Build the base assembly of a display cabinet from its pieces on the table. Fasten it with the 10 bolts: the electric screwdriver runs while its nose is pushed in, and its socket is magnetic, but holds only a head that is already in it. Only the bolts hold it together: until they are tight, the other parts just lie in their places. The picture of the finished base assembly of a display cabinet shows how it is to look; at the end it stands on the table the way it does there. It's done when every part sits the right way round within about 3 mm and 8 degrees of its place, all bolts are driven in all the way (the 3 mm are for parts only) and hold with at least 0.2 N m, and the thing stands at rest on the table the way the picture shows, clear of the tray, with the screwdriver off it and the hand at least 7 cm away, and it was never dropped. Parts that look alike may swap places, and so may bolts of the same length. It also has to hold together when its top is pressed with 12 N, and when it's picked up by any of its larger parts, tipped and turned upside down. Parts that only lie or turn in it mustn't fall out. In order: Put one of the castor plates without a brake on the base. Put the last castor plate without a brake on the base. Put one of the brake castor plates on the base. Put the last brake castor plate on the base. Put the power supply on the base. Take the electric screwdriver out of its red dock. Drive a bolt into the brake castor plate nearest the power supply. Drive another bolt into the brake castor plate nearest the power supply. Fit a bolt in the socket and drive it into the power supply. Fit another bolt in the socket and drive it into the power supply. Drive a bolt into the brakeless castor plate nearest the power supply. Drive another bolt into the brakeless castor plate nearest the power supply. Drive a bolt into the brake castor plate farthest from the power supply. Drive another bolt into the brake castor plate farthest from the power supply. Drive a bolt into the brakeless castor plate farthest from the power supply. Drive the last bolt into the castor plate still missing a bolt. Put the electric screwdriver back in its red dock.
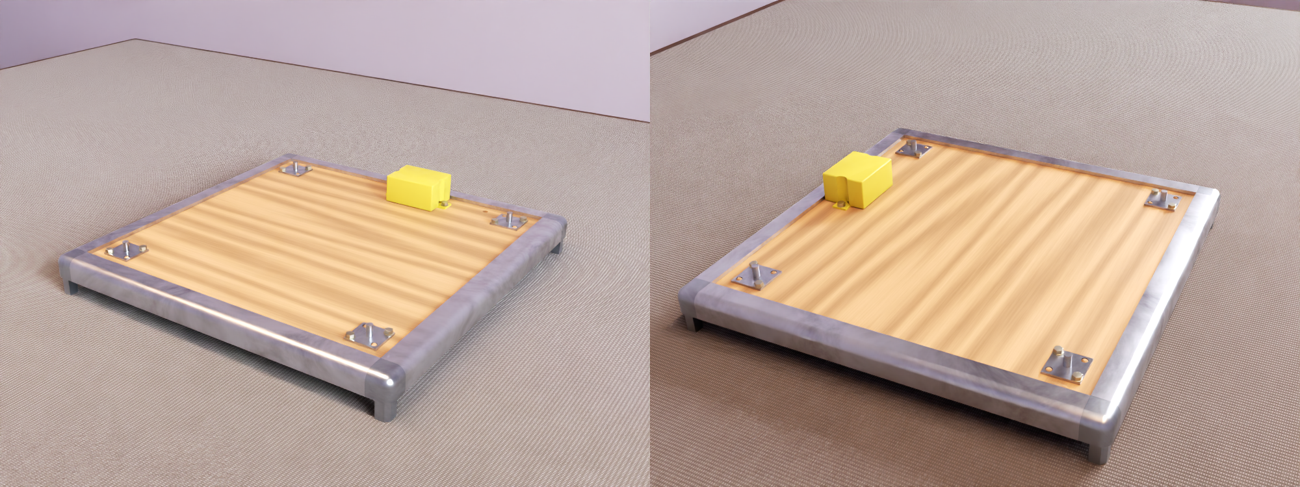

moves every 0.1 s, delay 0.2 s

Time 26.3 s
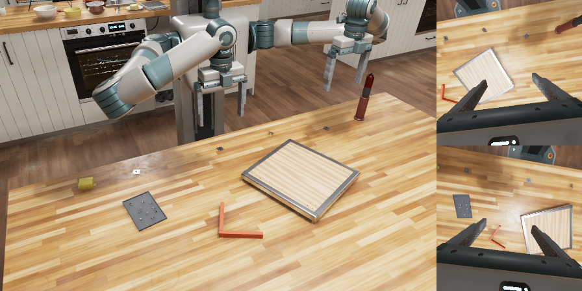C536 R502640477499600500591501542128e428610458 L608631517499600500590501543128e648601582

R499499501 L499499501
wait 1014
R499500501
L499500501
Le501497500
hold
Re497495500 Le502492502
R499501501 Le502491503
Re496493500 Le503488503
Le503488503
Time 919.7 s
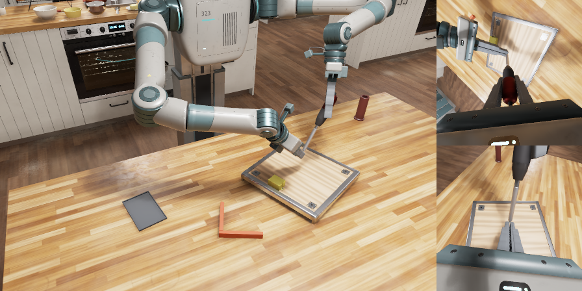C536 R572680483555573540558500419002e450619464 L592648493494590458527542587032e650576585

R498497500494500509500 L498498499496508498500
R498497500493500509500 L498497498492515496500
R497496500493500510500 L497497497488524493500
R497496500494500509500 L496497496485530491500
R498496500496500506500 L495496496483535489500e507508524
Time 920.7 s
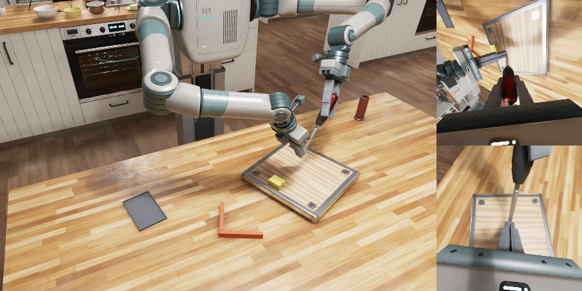C536 R571678483542586531558501419002e459608463 L591646491482580443571551549032e653579596

L493495500481538487500
R499498501 L493495501481537487500e501492509
Re502504499 L493496501482535488500
L494496501485530490500e500495502
L496498500490520493500
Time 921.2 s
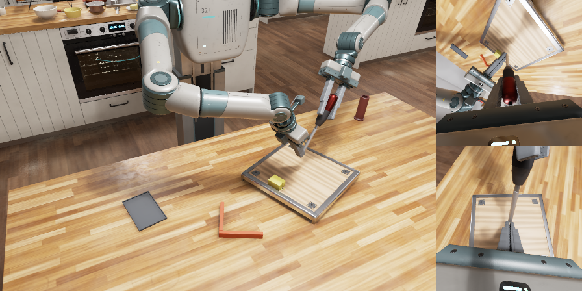C536 R571679483542585530558501418001e458608463 L589645490464569438590542495032e655580604

hold
hold
hold
hold
hold
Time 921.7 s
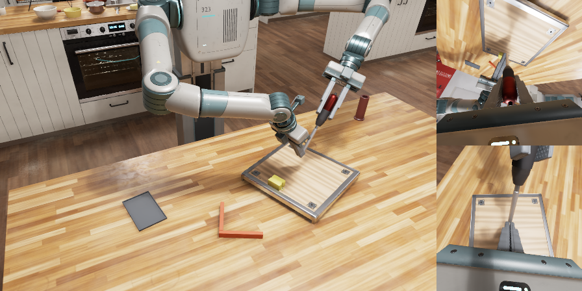C536 R572678483542585530558500418001e459608463 L587645490453565440588532466032e655579605

hold
hold
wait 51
R499499501500500500514
R499499501500500500508
hold
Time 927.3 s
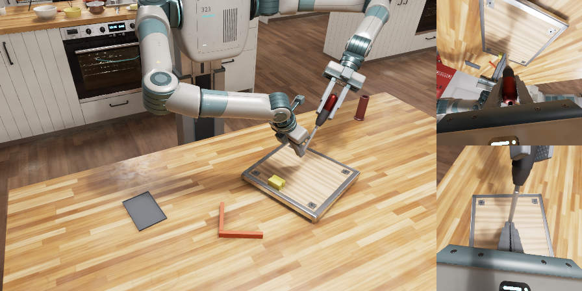C536 R571678483542585530558500418002e458608463 L587645490453565440588532465032e655579605

hold
R498499500
R494503498
R488508494
R477509489
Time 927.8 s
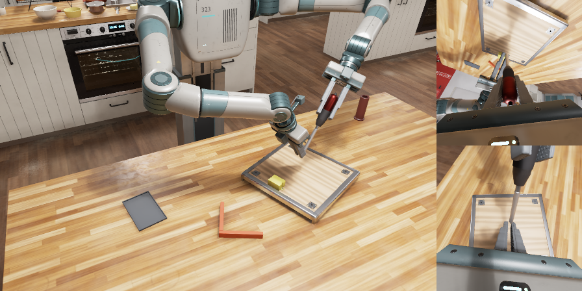C536 R572678483542585530558501418008e459608463 L588645490453565440588531465032e655579605

R467506485
R472502485503500495500 L506501498505494498500
R485499488507500490500 L516505494512487496500
R501502493508500488500 L531510487519476493500
R511509499507500491500 L545514482524467490500
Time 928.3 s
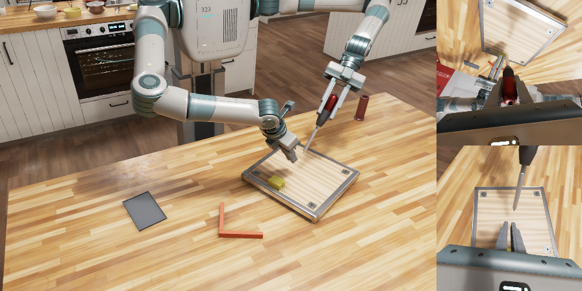C536 R563681478544584531558500418008e451610462 L588645490455566440589532468032e655579605

R516515503504500494500 L555515478526459487500
R516518507 L560514478526454485500e482474436
R512514506 L559513480522453484500
L554510482518455483500
R502503502 L541512488512465486500
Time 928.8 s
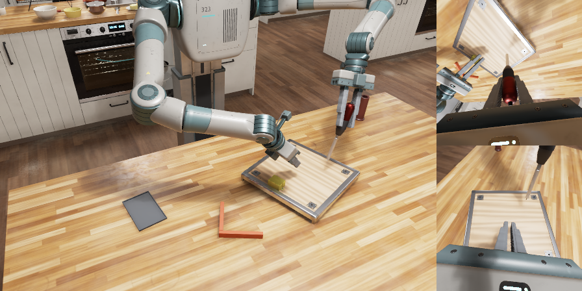C536 R568686478552577538558501419008e449618465 L607652483491588453596521521032e651571590

L526514492507477490500
L513516497503487494500
L505515500
L501510501501498499500
L499506501
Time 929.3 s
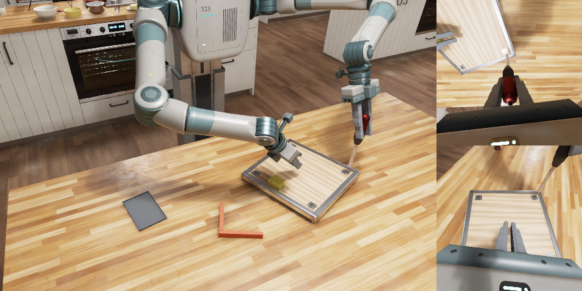C536 R569687479552577538558501418008e451620466 L620657478519593468583502556032e645568571

hold
L498501501500500500500
L498501501
L498501501
L498501501
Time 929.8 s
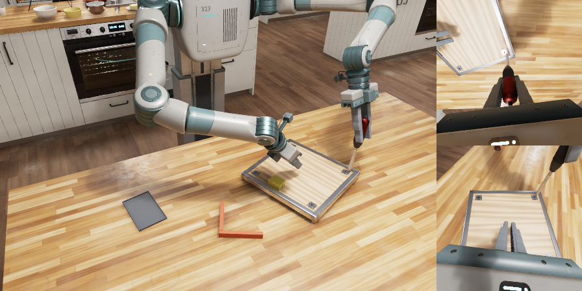C536 R569687479552577537558500418008e451620466 L620660478521593469582501558032e644569570

hold
hold
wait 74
L500497501
hold
L501498502
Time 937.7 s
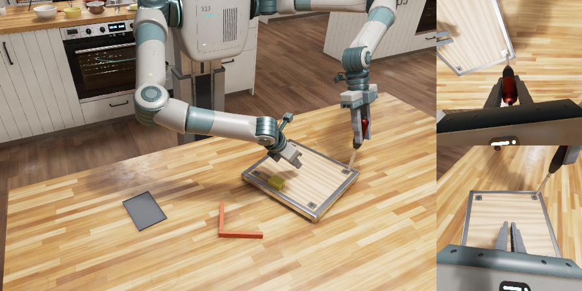C536 R569687479552577537558500418008e451620466 L620661478521593469582501558032e644570570

hold
L500500501
L499501501e498500496
L499502501
L498502501
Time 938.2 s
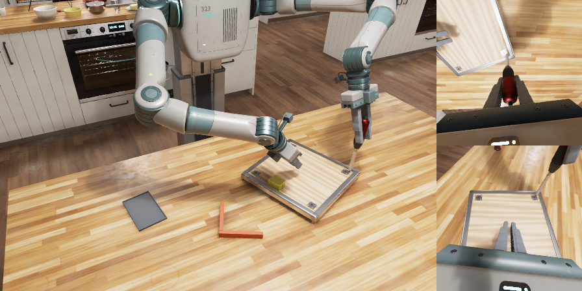C536 R569687479552577537558500418008e451620466 L621662479521593469581501558032e644570570

hold
hold
hold
L499498501
hold
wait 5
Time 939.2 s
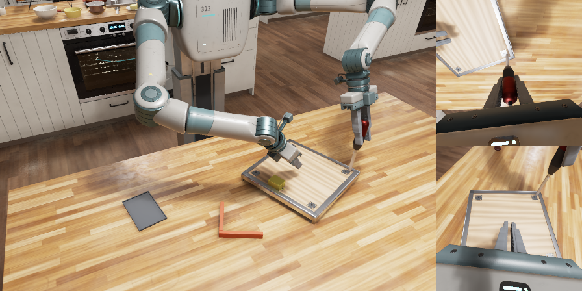C536 R569687479552577537558500418008e451620466 L621663479521593469581501558032e644570570

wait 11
R499499501
R504502504 L498500501
R510506507 L498501501
R515513509 L498503501
R517519509 L499504501
R513519506 L499505501
R509515505
R504510502
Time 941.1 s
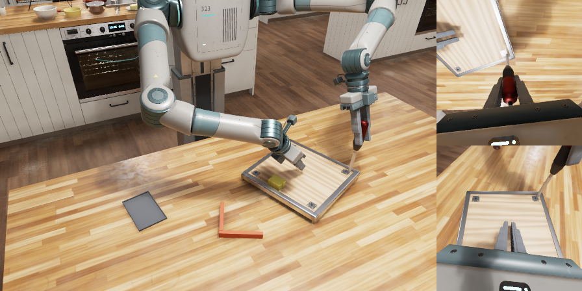C536 R573691481552577538558501419008e455622467 L621663479521593469582501558032e644570569

R502508502
R500507501 L499503501
R500507501
hold
hold
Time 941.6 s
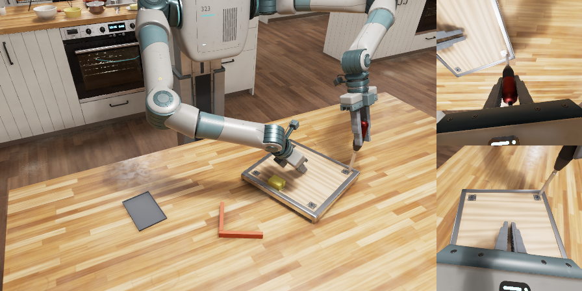C536 R575696482552577538558501418008e458625469 L621664479521593469582501558032e644571569

L500503500
hold
hold
L500503501
hold
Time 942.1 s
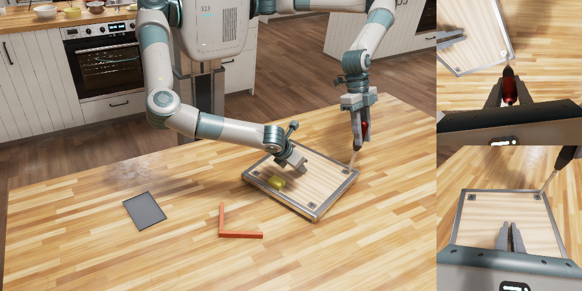C536 R575696482552576538558500418008e458625469 L621664478521593469582501558032e644571569

L500503501
hold
L500503501
hold
L500503501
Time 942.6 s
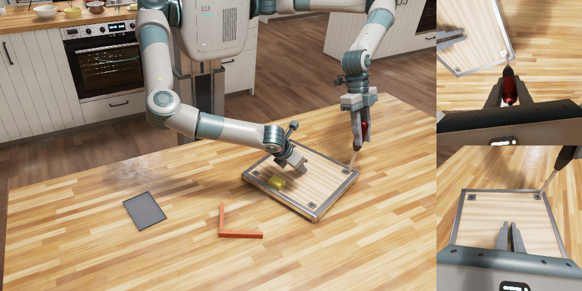C536 R575696482552576538558500418008e458625469 L621664478521593469582501558032e644571569

hold
L500503501
L500504501
hold
hold
